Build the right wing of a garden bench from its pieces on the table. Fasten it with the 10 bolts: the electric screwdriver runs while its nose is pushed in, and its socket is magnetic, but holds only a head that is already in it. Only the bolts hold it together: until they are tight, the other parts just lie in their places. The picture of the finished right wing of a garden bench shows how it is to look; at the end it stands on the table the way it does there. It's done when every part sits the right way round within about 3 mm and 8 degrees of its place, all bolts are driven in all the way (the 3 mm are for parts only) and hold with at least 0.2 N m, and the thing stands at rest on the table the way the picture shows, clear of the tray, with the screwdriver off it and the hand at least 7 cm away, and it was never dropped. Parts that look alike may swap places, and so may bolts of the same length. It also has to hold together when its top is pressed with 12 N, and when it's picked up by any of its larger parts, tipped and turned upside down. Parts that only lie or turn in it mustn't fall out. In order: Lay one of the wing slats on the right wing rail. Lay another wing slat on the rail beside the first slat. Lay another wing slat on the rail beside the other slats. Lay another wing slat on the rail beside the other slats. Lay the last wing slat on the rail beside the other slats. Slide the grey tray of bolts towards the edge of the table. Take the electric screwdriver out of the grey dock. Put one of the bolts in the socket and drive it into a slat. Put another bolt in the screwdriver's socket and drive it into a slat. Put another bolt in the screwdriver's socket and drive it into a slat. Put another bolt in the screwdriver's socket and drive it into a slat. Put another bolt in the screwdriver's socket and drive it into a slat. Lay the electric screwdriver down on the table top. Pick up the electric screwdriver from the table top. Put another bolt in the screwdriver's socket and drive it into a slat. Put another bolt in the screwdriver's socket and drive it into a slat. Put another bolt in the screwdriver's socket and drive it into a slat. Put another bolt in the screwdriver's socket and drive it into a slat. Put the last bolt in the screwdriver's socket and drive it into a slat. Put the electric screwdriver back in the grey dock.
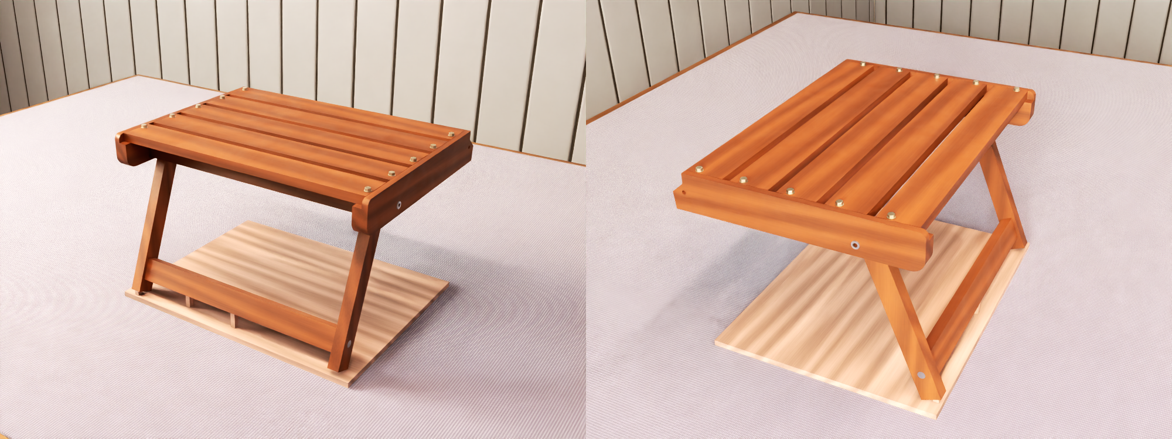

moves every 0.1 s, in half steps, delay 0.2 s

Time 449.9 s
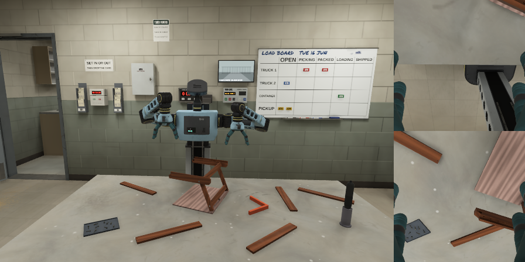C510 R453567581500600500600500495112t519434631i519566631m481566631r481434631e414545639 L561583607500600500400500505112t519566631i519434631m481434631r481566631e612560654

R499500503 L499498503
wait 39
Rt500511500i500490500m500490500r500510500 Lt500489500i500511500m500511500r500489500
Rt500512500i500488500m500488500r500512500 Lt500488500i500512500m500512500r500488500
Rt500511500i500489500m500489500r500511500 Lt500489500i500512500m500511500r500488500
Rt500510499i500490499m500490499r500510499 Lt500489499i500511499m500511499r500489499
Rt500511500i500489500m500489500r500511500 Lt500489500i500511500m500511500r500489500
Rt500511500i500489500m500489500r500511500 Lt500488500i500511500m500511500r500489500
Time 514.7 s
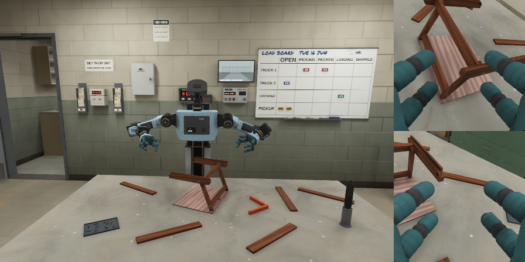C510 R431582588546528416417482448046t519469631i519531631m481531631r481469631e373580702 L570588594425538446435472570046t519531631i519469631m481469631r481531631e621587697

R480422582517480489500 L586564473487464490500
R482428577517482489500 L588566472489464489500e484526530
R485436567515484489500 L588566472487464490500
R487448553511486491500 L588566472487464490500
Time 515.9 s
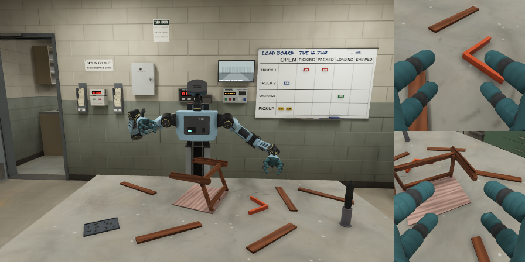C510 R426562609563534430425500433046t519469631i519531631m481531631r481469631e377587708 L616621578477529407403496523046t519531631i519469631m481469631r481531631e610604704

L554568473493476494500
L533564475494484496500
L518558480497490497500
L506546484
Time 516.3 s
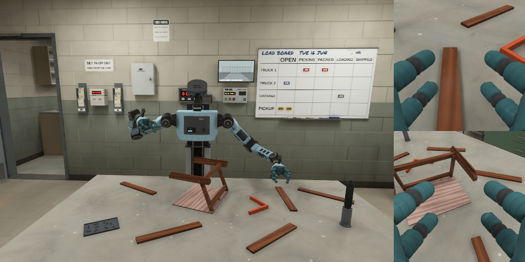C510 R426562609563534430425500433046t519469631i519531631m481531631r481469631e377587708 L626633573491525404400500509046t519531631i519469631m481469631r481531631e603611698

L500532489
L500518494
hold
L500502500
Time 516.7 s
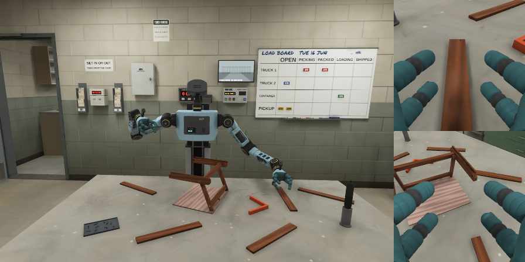C510 R425562609563534430425500433046t519469631i519531631m481531631r481469631e377587708 L627639571493524403400500507046t519531631i519469631m481469631r481531631e600614694

hold
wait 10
L501500502
L501506502
L502514499
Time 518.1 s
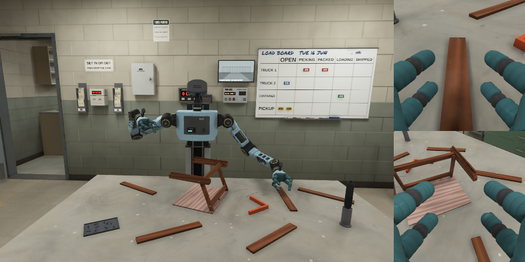C510 R425562609563534430425500433046t519469631i519531631m481531631r481469631e377587708 L627640571493524403400500507046t519531631i519469631m481469631r481531631e599615693

L502526499
L502534499500498500500
L502536499
L503534501
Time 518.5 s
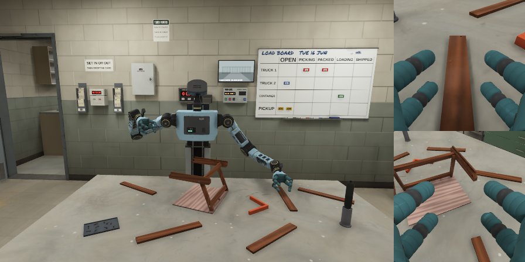C510 R425562609563534430425500433046t519469631i519531631m481531631r481469631e377587708 L627643571493524403400500507046t519531631i519469631m481469631r481531631e597616691

L501526502
L501516502
hold
L501502502
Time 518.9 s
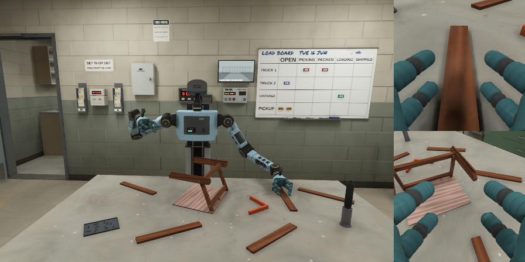C510 R425562609563534430425500433046t519469631i519531631m481531631r481469631e377587708 L627648570494524403400500506046t519531631i519469631m481469631r481531631e594618689

hold
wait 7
L501502502
L501504502
hold
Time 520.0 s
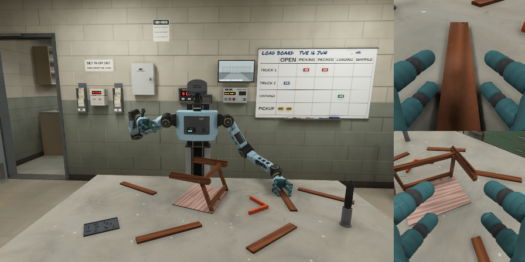C510 R425562609563534430425500433046t519469631i519531631m481531631r481469631e377587708 L627649570494524403400500506046t519531631i519469631m481469631r481531631e594618689

L498506501
hold
L500508500
L501506502
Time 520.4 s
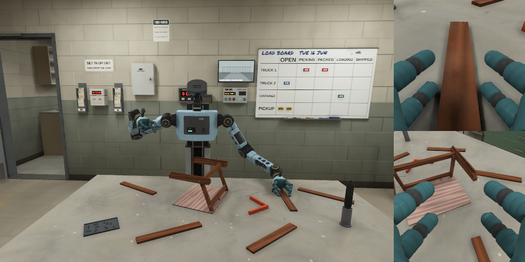C510 R425562609563534430425500433046t519469631i519531631m481531631r481469631e377587708 L627649570494524403400500506046t519531631i519469631m481469631r481531631e593618688

Lt500493500i500507500m500507500r500493500
Lt500488500i500512500m500512500r500488500
L501504502t500488500i500512500
Lt500490500i500510500m500513500r500487500
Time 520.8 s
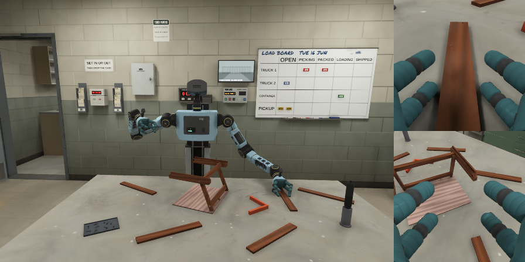C510 R425562609563534430425500433046t519469631i519531631m481531631r481469631e377587708 L627649570494524403400500506041t519528631i519471631m481470631r481530631e593618688

Lt500495500i500505500m500499499r500493499
Lt500498499i500504499m500507498r500493498
Lt500492496i500514494m500518493r500481493
Lt500486493i500524488m500529488r500470488
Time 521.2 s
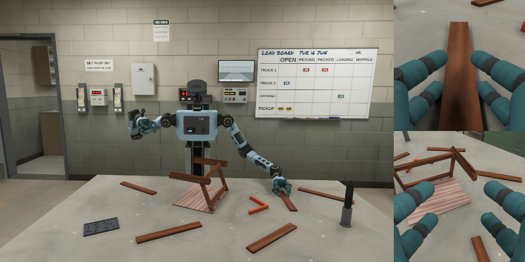C510 R425562609563534430425500433046t519469631i519531631m481531631r481469631e377587708 L627649571494524403400500506018t519517631i519482631m481475632r481526632e593618688

Lt500483492i500526485m500533484r500465484
Li500519489m500533484r500465483
Lt500492496i500512493m500532485r500466484
Lt500493497i500511494m500530486r500467485
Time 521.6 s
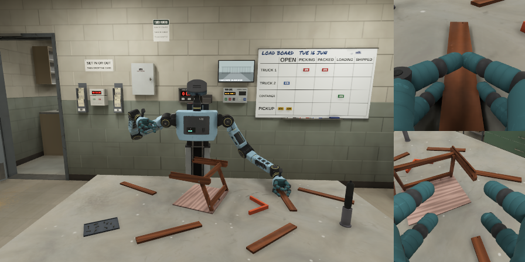C510 R425562609563534430425500433046t519469631i519531631m481531631r481469631e377587708 L627649570494524403400500506000t519508627i519497625m481478631r481525631e593618688

Li500510495m500530487r500468486
Lt500494497m500529487
Li500510495r500469487
Lt500495498i500509495m500528488
Lr500470488
hold
L503506501i500508496m500527489
Lt500495498r500471488
Lm500526489
L503504501i500507496
Lr500472489
L503506501t500496498m500526490
hold
Lm500525490
L503504501
hold
L503506501t500495498m500526489
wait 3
L503504501
hold
L503506501
hold
hold
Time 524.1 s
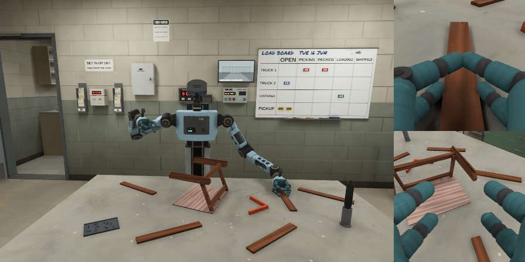C510 R425562609563534430425500433046t519469631i519531631m481531631r481469631e377587708 L627649570494524403400500506000t519509627i519497625m481478631r481525631e593618688

L503504501
hold
L503506501
hold
hold
L503504501
hold
hold
L503506501
hold
hold
hold
L503504501
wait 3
Lt500496498
hold
hold
Lt500495498e415534451
Lr500471488
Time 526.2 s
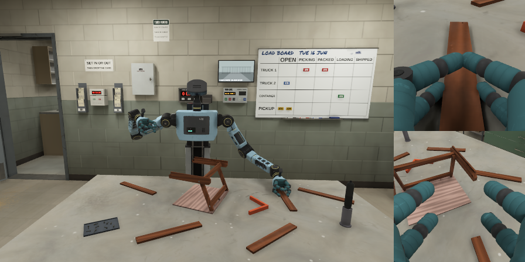C510 R425562609563534430425500433046t519469631i519531631m481531631r481469631e377587708 L627649570494524403400500506000t519509627i519497625m481478631r481525631e593618688

hold
L497506503
Lr500472489
hold
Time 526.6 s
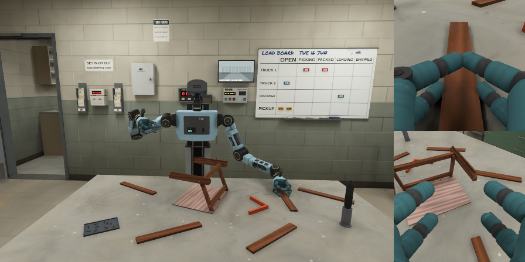C510 R425562609563534430425500433046t519469631i519531631m481531631r481469631e377587708 L628649570494524403400500506000t519509627i519497625m481478631r481525631e583622682

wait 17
L499504503
hold
L500502504
L500500504
hold
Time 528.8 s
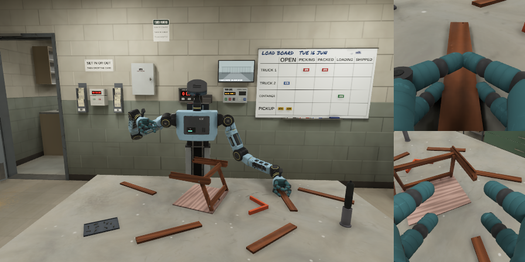C510 R425562609563534430425500433046t519469631i519531631m481531631r481469631e377587708 L627649570494524403400500506000t519509627i519497625m481478631r481524631e583623682

L499496503
L499490503
L499480503
L499472503
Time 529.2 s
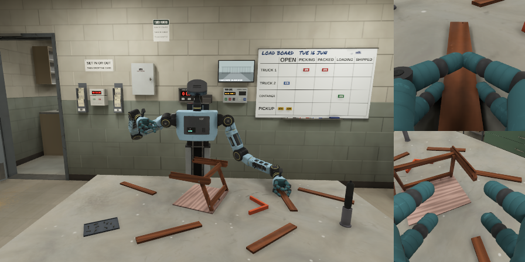C510 R425562609563534430425500433046t519469631i519531631m481531631r481469631e377587708 L627649570494524403400500506000t519509627i519497625m481478631r481525631e583623682

L496458502
L494450500501502497500
L482436499500504496500
L471426499501508491500
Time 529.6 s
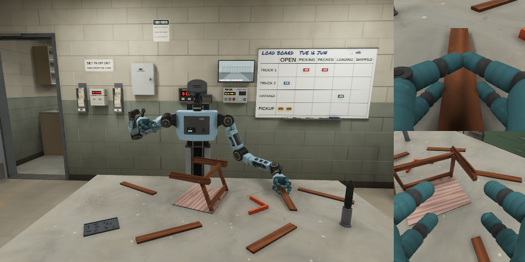C510 R425562609563534430425500433046t519469631i519531631m481531631r481469631e377587708 L627643570494525403400501506000t519509627i519497625m481478631r481525631e584623684

L455416497499512487500
L445410497500516485500
L438406496499518483500
L433402495499520481500
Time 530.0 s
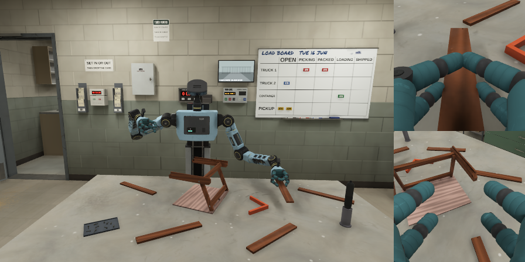C510 R425562609563534430425500433046t519469631i519531631m481531631r481469631e377587708 L620630570490526404401507512000t519509627i519497625m481478631r481525631e586622688

L431402496499520481500
L430404494499520481500
L432406494499520481500
L434404493499522481500
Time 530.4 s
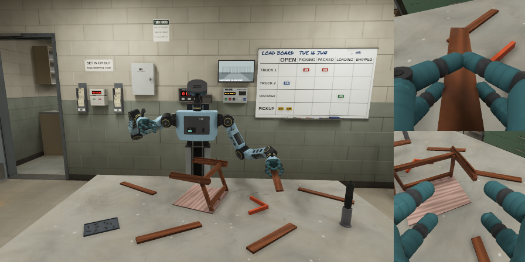C510 R425562609563534430425500433046t519469631i519531631m481531631r481469631e377587708 L609613569483528405404518522000t519509627i519497625m481478631r481525631e590620688

L434404493497522482500
L434406493498520484500
L439414495498518484500
L447426498498516486500
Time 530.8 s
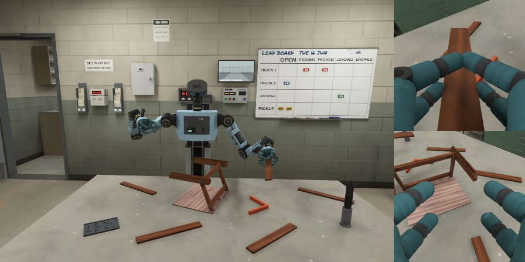C510 R425562609563534430425500433046t519469631i519531631m481531631r481469631e377587708 L597597567475529408410529533000t519509627i519497625m481478631r481525631e594617684

L461444499498512490500
L474462500500510494500
L486476502498506496500
hold
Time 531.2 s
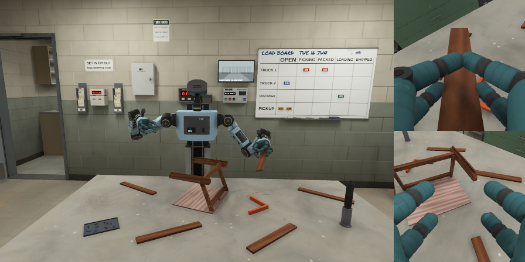C510 R425562609563534430425500433046t519469631i519531631m481531631r481469631e377587708 L589587566470531410415535540000t519509627i519497625m481478631r481525631e598613679

hold
hold
hold
hold
hold
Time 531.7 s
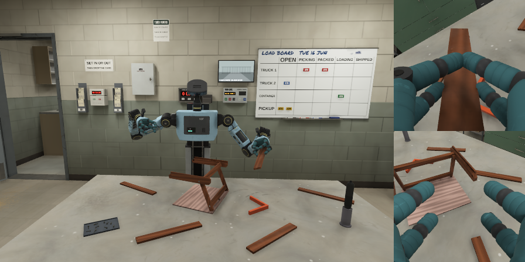C510 R425562609563534430425500433046t519469631i519531631m481531631r481469631e377587708 L588586566469531410416536541000t519509627i519497625m481478631r481525631e598613678

B500497500
B500488500
B501475500
B501463500
B501454500
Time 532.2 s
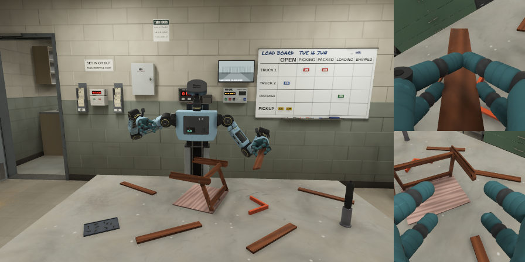C510 R422561609562535430425500433046t519469631i519531631m481531631r481469631e371587708 L585586566469531410416535541000t519509627i519497625m481478631r481525631e593613678

B502446499
B502441499
B502439500
B502439500
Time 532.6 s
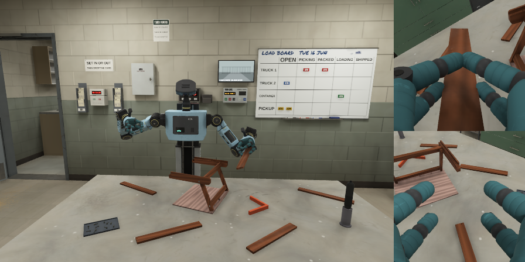C510 R397562610563534430425500434046t519469631i519531631m481531631r481469631e349587709 L560586567469531410416536541000t519509627i519497625m481478631r481525631e570613679

B502441500
B501446500
B501454499
B501464499
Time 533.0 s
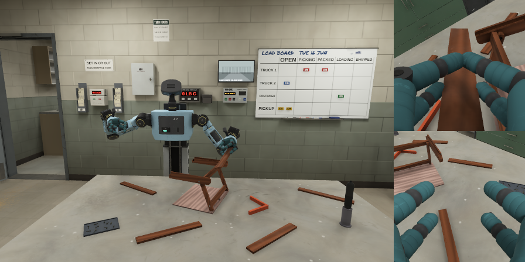C510 R371562610563534430425501433046t519469631i519531631m481531631r481469631e323587709 L534585567469531410416536541000t519509627i519497625m481478631r481525631e545613679

B501475500
B500487500
hold
hold
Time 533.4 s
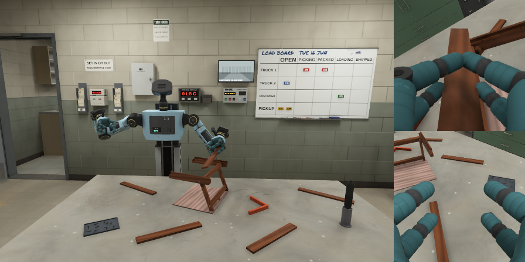C510 R359562610563534430425501434046t519469631i519531631m481531631r481469631e311587710 L522585567469531410416536541000t519509627i519497625m481478631r481525631e533613679

hold
hold
hold
hold
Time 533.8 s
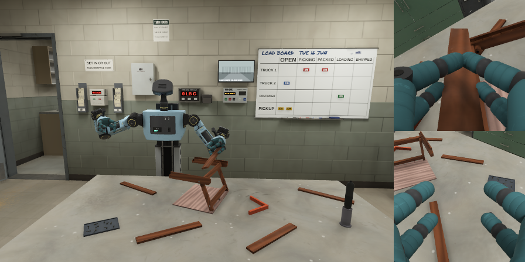C510 R360562611562534430425500434046t519469631i519531631m481531631r481469631e311587710 L523586567469531410416536541000t519509627i519497625m481478631r481525631e533613679

hold
hold
hold
hold
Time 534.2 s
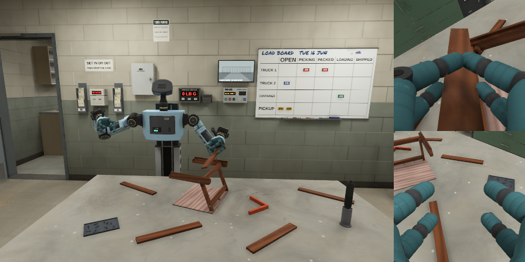C510 R360562611562534430425500434046t519469631i519531631m481531631r481469631e311587710 L523586567469531410416536541000t519509627i519497625m481478631r481525631e533613679

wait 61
L501500502500500504500
L501502502502500510500
L501504502503500518500
L500506500504500526500
L500508500504498535500
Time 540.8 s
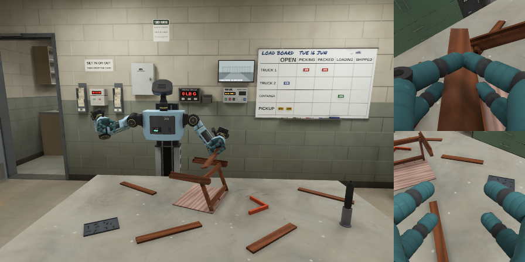C510 R360562611562534430425500434046t519469631i519531631m481531631r481469631e311587710 L523586567468530410415533541000t519509627i519497625m481478631r481525631e532613679

L501510497504498540500
L502514499504498542500
L502518499505498539500
L500526500505500533500
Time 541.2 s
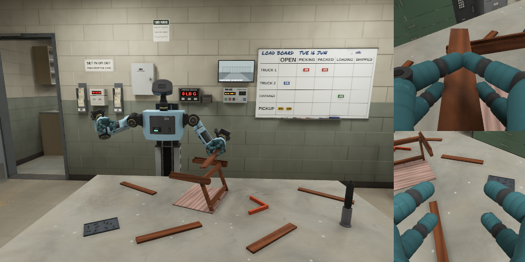C510 R360562611562534430425500434046t519469631i519531631m481531631r481469631e311587710 L523587567463525411410514541000t519509627i519497625m481478631r481525631e529616679

L501530502504500524500
L501534502502500516500
L501532502
L501528502
